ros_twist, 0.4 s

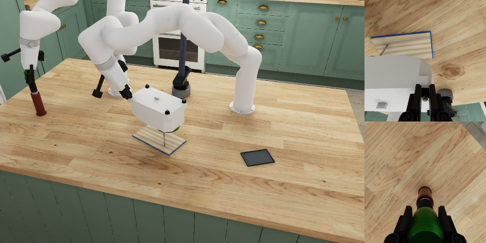R 357 -609 200, 19 -20 -96, -70 -71 0, 36. L 423 -113 226, -31 23 -92, -50 -86 -5, 11. Camera 1362 370 815, -79 -21 -58, -26 97 0

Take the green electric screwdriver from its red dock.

right_twist: {linear: {x: 0.000, y: 0.000, z: 0.027}, angular: {x: 0.00, y: 0.00, z: 0.00}}
right_gripper: {position: 0.000}
left_twist: {linear: {x: 0.002, y: 0.001, z: 0.024}, angular: {x: 0.00, y: 0.00, z: 0.00}}
left_gripper: {position: 0.016}
